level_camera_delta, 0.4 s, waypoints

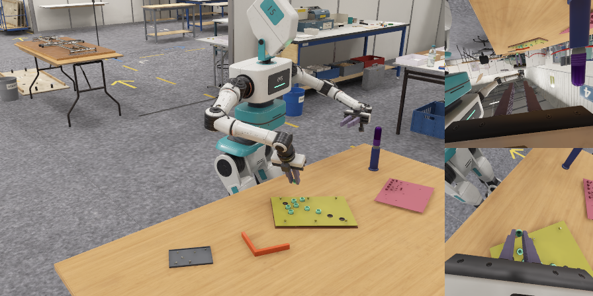R 287 833 1646, 28 85 44, 87 -3 -49, 18. L 597 734 2052, -61 0 -79, 79 0 -61, 26. Base. Camera 925, -1 38 92, 100 2 0

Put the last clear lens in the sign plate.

R458535442479497515482 L500501500500500500500 B500500500
